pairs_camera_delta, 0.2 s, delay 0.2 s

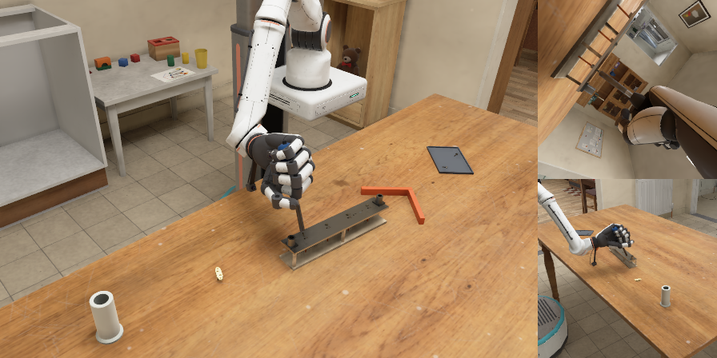R 15 34 924, -24 45 -86, 97 3 -25, 0, tips 49 92 145, 30 59 90, 8 56 92, -14 51 85, -30 48 81. Base. Camera 717, 1 -84 -55

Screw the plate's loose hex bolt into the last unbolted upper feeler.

position x=+0 y=+1 z=+0 rotation rx=+0.5 ry=-0.2 rz=+0.0 thumb thumb_x=+0 thumb_y=+0 thumb_z=+0 index index_x=+0 index_y=+1 index_z=-3 middle middle_x=-1 middle_y=+9 middle_z=-7 ring ring_x=-1 ring_y=+9 ring_z=-8 little little_x=-1 little_y=+7 little_z=-8 | base forward=+0 left=+0 turn_left=+0.0
